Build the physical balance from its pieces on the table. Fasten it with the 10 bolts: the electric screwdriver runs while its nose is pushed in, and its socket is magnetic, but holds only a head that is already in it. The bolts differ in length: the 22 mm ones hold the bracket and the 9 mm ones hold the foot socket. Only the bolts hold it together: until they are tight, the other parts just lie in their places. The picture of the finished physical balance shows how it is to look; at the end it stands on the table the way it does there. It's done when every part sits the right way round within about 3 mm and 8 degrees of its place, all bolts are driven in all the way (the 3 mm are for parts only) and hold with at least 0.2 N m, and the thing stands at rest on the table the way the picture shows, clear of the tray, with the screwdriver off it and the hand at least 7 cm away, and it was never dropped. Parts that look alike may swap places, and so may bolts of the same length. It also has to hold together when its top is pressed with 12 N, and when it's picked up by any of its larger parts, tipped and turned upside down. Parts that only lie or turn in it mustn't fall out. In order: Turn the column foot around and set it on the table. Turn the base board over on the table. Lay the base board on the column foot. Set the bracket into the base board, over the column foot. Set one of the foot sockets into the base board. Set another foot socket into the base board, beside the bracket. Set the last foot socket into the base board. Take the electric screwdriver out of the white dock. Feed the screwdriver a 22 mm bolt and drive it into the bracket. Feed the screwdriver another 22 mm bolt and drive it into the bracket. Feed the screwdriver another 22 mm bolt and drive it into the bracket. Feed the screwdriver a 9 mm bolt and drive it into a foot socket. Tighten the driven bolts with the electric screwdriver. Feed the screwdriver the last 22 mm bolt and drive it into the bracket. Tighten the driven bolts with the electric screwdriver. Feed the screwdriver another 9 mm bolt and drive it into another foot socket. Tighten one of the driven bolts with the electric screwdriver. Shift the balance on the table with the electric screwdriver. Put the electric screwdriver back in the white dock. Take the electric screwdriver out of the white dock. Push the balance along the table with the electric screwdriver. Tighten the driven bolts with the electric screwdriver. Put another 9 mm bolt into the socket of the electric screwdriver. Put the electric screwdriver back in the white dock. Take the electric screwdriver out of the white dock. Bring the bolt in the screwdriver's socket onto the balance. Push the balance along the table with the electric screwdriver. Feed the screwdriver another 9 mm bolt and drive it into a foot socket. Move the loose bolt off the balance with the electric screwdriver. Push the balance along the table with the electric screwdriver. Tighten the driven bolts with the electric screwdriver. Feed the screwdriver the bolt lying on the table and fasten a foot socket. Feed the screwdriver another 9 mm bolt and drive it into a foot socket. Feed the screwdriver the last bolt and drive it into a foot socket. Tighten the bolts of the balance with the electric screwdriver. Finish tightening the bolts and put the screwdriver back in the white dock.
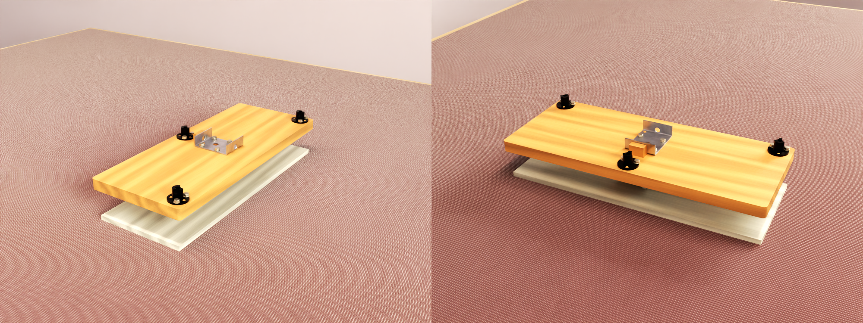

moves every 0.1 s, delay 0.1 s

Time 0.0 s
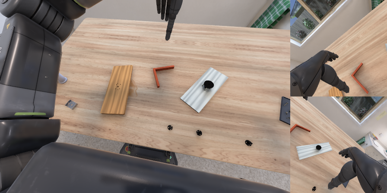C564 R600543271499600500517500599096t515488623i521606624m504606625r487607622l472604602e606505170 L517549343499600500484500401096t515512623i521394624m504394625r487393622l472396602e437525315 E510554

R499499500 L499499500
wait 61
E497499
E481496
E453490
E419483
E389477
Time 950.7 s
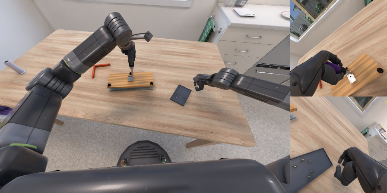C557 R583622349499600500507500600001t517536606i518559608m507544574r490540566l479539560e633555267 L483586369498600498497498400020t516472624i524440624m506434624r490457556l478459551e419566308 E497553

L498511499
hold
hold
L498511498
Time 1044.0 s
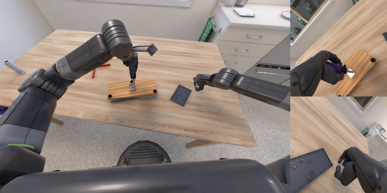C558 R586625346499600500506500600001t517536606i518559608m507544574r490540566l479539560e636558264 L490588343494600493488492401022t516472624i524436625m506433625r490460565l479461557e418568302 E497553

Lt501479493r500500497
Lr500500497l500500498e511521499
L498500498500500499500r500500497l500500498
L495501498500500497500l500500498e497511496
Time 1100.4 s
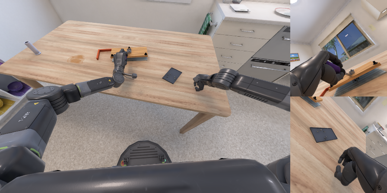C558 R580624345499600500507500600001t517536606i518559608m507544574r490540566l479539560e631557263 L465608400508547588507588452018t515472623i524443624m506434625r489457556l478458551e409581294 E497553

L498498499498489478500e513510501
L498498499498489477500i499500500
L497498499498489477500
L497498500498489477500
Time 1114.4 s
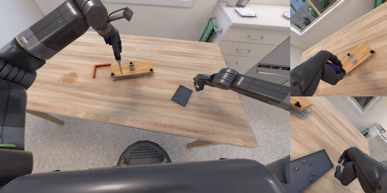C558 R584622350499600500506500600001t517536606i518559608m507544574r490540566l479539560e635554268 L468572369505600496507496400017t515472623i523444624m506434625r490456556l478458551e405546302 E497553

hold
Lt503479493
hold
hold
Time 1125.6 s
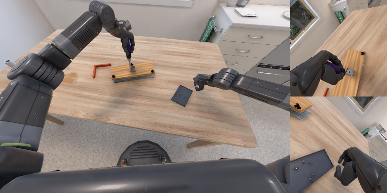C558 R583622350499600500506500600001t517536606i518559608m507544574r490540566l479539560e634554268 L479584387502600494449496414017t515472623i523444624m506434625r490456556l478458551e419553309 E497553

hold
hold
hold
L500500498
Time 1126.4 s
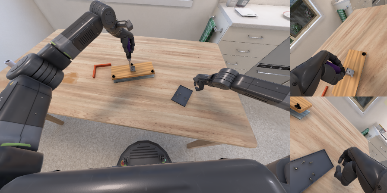C558 R583622350499600500506500600001t517536606i518559608m507544574r490540566l479539560e634554269 L479584387503600494456496410017t515472623i523445624m506435625r490457556l478458551e419553309 E497553

L500500501500480500500
L500500501500480500500m500515493
L500500500500480500500
L499500500500479500500
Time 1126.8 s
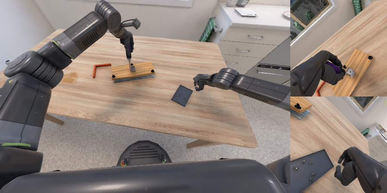C558 R583622350499600500506500600001t517536606i518559608m507544574r490540566l479539560e634554269 L480583388504600495482496402017t515472623i523445624m506435625r490457556l478458551e420551309 E497553

L499500500500479500500
L499500500500480500500
L499500501500480500500
L499500501500480500500e513494504
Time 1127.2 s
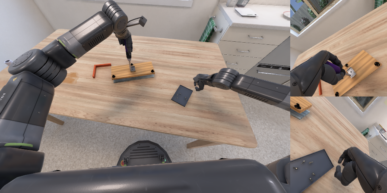C558 R583622350499600500506500600001t517536606i518559608m507544574r490540566l479539560e634554269 L480583388506600497510496401017t516472623i523445624m506435625r490457556l478458551e423550310 E497553

L499500501500480500500t500480493
L498500501500480500500
L498500500500480500500
L498500500500480500500
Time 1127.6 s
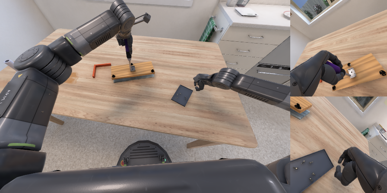C558 R579630344499600500506500600001t517536606i518559608m507544574r490540566l479539560e630563263 L476592383506600499537496407017t516472623i523445624m506435625r490457556l478458551e424557307 E497553

L498500500500485500500
hold
L498500499
hold
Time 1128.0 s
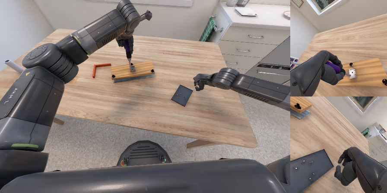C558 R579630344499600500506500600001t517536606i518559608m507544574r490540566l479539560e630563263 L475592384507600500555496417017t516472623i523445624m506435624r490457556l478458551e429556307 E497553

hold
hold
hold
hold
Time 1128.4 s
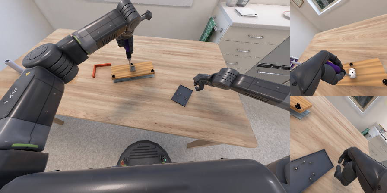C558 R579630344499600500506500600001t517536606i518559608m507544574r490540566l479539560e630563263 L475592383507600500555496417017t516472623i523445624m506435624r490457556l478458551e429556307 E497553

hold
hold
hold
hold
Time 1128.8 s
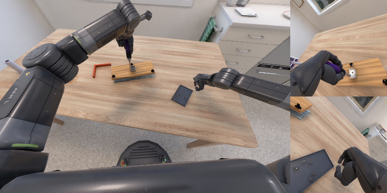C558 R579630344499600500506500600001t517536606i518559608m507544574r490540566l479539560e630563263 L475592383507600500555496417017t516472623i523445624m506435624r490457556l478458551e429556307 E497553

hold
hold
hold
hold
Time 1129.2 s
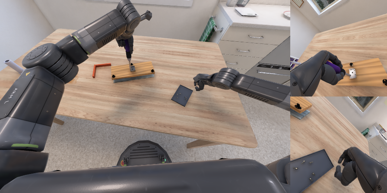C558 R579630344499600500506500600001t517536606i518559608m507544574r490540566l479539560e630563263 L475592383507600500555496417017t516472623i523445624m506435624r490456556l478458551e429556307 E497553

hold
Lt499480493
hold
hold
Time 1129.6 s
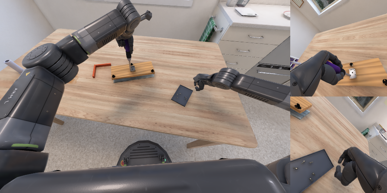C558 R579630344499600500506500600001t517536606i518559608m507544574r490540566l479539560e630563263 L475592383507600500555497417017t516472623i523445624m506435624r490456556l478458551e429556307 E497553

hold
hold
hold
hold
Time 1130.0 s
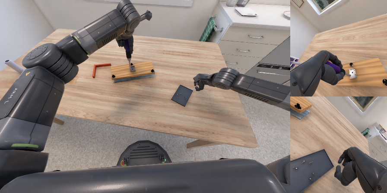C558 R579630344499600500506500600001t517536606i518559608m507544574r490540566l479539560e630563263 L475592383507600500555497417016t516472623i523445623m506435624r490456556l478458551e429556307 E497553

hold
hold
hold
hold
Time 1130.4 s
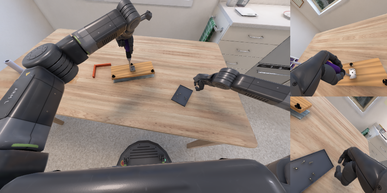C558 R579630344499600500506500600001t517536606i518559608m507544574r490540566l479539560e630563263 L475592383507600500555497417016t516472623i523445623m506435624r490456556l478458551e429556307 E497553

hold
hold
hold
hold
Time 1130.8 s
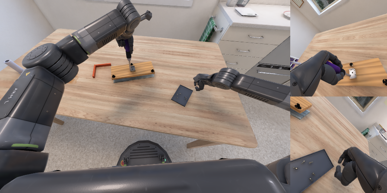C558 R579630344499600500506500600001t517536606i518559608m507544574r490540566l479539560e630563263 L475592383507600500555497417016t516472623i523445623m506435624r490456556l478458551e429556307 E497553

Lm499515494
hold
hold
hold
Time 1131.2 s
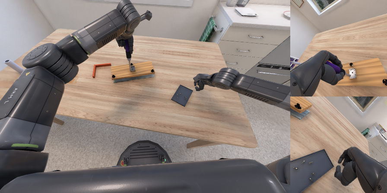C558 R579630344499600500506500600001t517536606i518559608m507544574r490540566l479539560e630563263 L475592383507600500555497417016t516472623i523445623m505435624r490456556l478458551e429556307 E497553

L499499499
L499497499i499503499
L500495498
L501494495
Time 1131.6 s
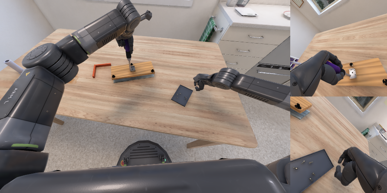C558 R579630344499600500506500600001t517536606i518559608m507544574r490540566l479539560e630563263 L475592383507600500555496417016t516472623i523445623m505435625r490456556l478458551e429556307 E497553

L502494495t498480493
hold
hold
hold
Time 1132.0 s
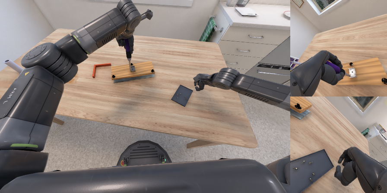C558 R579630344499600500506500600001t517536606i518559608m507544574r490540566l479539560e630563262 L476590382507600500555496416016t515472623i523445624m505435625r490456556l478458551e429556307 E497553

hold
hold
hold
hold
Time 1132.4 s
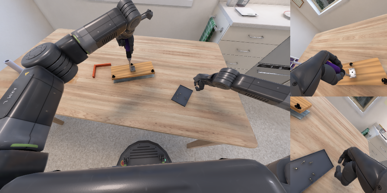C558 R579630344499600500506500600001t517536606i518559608m507544574r490540566l479539560e630563262 L476590382507600500555496416016t515472623i523445624m505435625r490456556l478458551e429556307 E497553

hold
hold
hold
hold
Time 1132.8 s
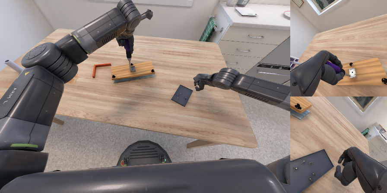C558 R579630344499600500506500600001t517536606i518559608m507544574r490540566l479539560e630563262 L476590382507600500555496416016t515472623i523445624m505435625r490456556l478458551e429556307 E497553

hold
hold
hold
hold
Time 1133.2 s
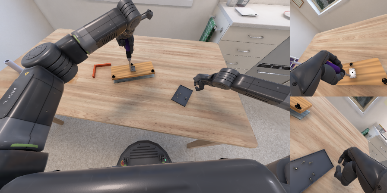C558 R579630344499600500506500600001t517536606i518559608m507544574r490540566l479539560e630563262 L476590382507600500555496416016t515472623i523445624m505435625r490456556l478458551e429556307 E497553

hold
Lt498480493
hold
hold
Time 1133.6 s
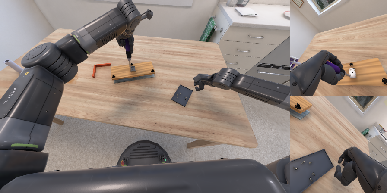C558 R579630344499600500506500600001t517536606i518559608m507544574r490540566l479539560e630563262 L476590382507600500555496416016t515472623i523445624m505435625r490456556l478458551e429556307 E497553

hold
hold
hold
hold
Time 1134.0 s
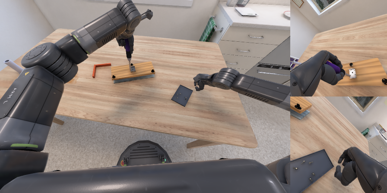C558 R579630344499600500506500600001t517536606i518559608m507544574r490540566l479539560e630563262 L476590382507600500555496416016t515472623i523445624m505435625r490456556l478458551e429556307 E497553

hold
hold
hold
L501498500
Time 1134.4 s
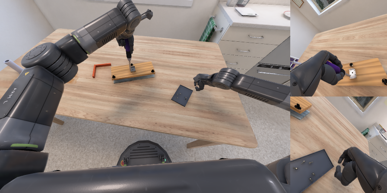C558 R579630344499600500506500600001t517536606i518559608m507544574r490540566l479539560e630563262 L476590382507600500555496416016t515472623i523445624m505435625r490456556l478458551e429556307 E497553

L502498501
L502498501
hold
hold
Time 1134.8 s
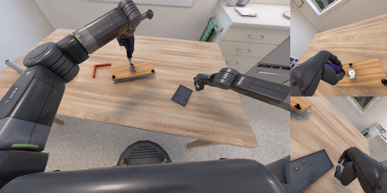C558 R579630344499600500506500600001t517536606i518559608m507544574r490540566l479539560e630563262 L477591383507600500555496416016t515472623i523445624m505435625r490456556l478458551e430555307 E497553

hold
hold
hold
hold
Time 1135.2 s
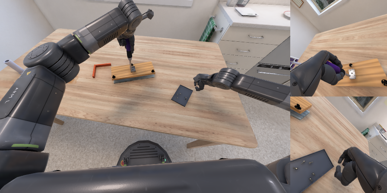C558 R579630344499600500506500600001t517536606i518559608m507544574r490540566l479539560e630563262 L477591383507600500555496416016t515472623i523445624m505435625r490456556l478458551e430555307 E497553

hold
hold
hold
hold
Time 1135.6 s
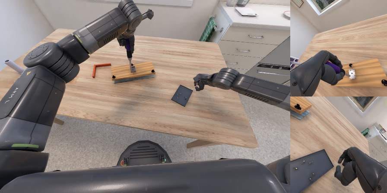C558 R579630344499600500506500600001t517536606i518559608m507544574r490540566l479539560e630563262 L477591383507600500555496416016t515472623i523445624m505435625r490456556l478458551e430555307 E497553

Lt497480493
hold
hold
Lt498480493
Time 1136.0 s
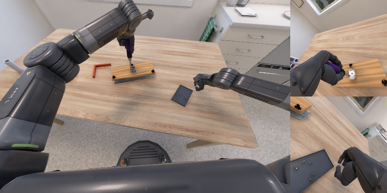C558 R579630344499600500506500600001t517536606i518559608m507544574r490540566l479539560e630563262 L477591383507600500555496416016t515472623i523445624m505435625r490456556l478458551e430555307 E497553

hold
hold
L500499498
L500500498
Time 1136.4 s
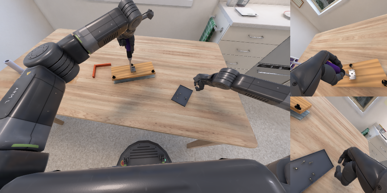C558 R579630344499600500506500600001t517536606i518559608m507544574r490540566l479539560e630563262 L477591383507600500555496416016t515472623i523445624m505435625r490456556l478458551e430555307 E497553

L500501498
L500501499500502500500
L500500498500507500500
L500499498500512500500
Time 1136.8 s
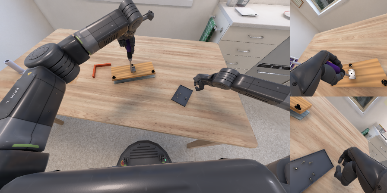C558 R579630344499600500506500600001t517536606i518559608m507544574r490540566l479539560e630563262 L477592383507600500554496416016t515472623i522445624m505435625r490456556l478458551e430556307 E497553

L500499497500516500500
L500499496500519500500e485500497
L500499496500520500500
L500499496500520500500
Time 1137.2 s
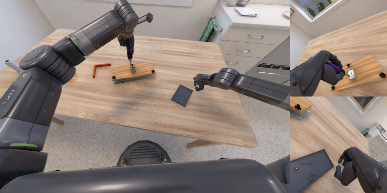C558 R579630344499600500506500600001t517536606i518559608m507544574r490540566l479539560e630563262 L478592382506600498535496407016t515472623i522445624m505435625r490456556l478458551e425557307 E497553

L500499496500520500500
L499499496500520500500
L499499496500520500500
L499499496500519500500
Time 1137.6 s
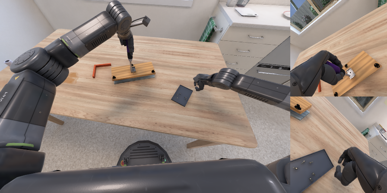C558 R583622350499600500506500600001t517536606i518559608m507544574r490540566l479539560e634554268 L482584387505600496508496400016t515472623i522445624m505435625r490456556l478458551e424550310 E497553

L499499496500519500500
L499499496500520499500
L499498496501520499500
L499498496501520500500e494500498
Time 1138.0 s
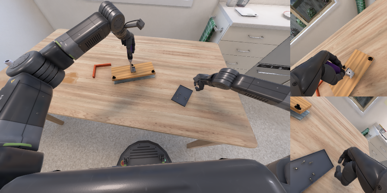C558 R583622350499600500506500600001t517536606i518559608m507544574r490540566l479539560e634554268 L482584385504600495481496402016t515472623i522445624m505435625r490456556l478458551e420552309 E497553

L499498496500520500500
L499498497500517500500
L499498498500511500500
hold
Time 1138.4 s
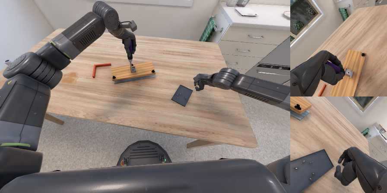C558 R580630344499600500506500600001t517536606i518559608m507544574r490540566l479539560e630563262 L478592379503600494453496412016t515472623i522446623m505435625r490456556l478458551e414561303 E497553

hold
hold
hold
hold
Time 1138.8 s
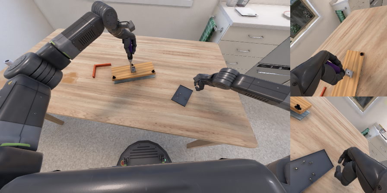C558 R579630344499600500506500600001t517536606i518559608m507544574r490540566l479539560e630563262 L478592379503600493452495413016t515472623i522446623m505435625r490456556l478458551e414561303 E497553

hold
hold
hold
hold
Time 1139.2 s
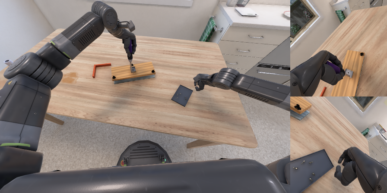C558 R580630344499600500506500600001t517536606i518559608m507544574r490540566l479539560e630563262 L478592379503600493452496412016t515472623i522446623m505435625r490456556l478458551e414561303 E497553

hold
hold
hold
hold
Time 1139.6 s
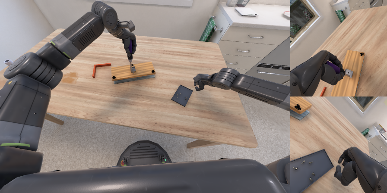C558 R579630344499600500506500600001t517536606i518559608m507544574r490540566l479539560e630563262 L478592379503600493452496412016t515472623i522446623m505435625r490456556l478458551e414561303 E497553

hold
L499499499t499490497i500501499m500508497
Lt500501500i500499500m500501500
L496499499501500504500m500499500
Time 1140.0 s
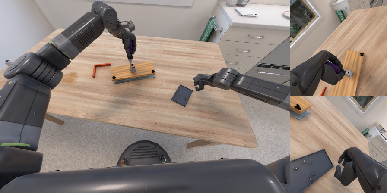C558 R579630344499600500506500600001t517536606i518559608m507544574r490540566l479539560e630563262 L478592379503600493452496412016t515472623i522446623m505435625r490456556l478458551e414561303 E497553

L491500499502500510500t500501500i500498500m500498500
L490500500502501511500t499501500i500498500m500498500
L492501501501500508500t499502500i499498500m500498500
Lt499505500i500491500m500496499r500502502l500501503
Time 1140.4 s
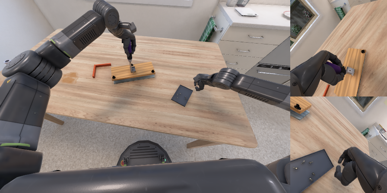C558 R584622350499600500506500600001t517536606i518559608m507544574r490540566l479539560e634554268 L480584384493600495452493413024t515474623i524440624m505431625r490457557l478458551e419550309 E497553

L496503500t500504501i500489501m501496500r500502504
Li499489501m501498500r501503507l501502506
L499503499i500495501m501501501r500501509l500501503
Li500500501m500502500r500500508l500500503
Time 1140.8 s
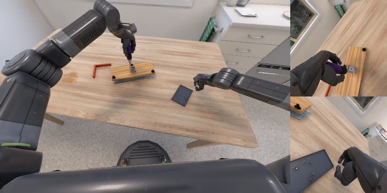C558 R583622350499600500506500600001t517536606i518559608m507544574r490540566l479539560e634554269 L479584385491599496453492412035t515479624i524429625m506427625r490459561l478460555e419550309 E497553

Li500502500r500500506l500500502
Lr500500504
Ll501500501
Lr500500502l501500501
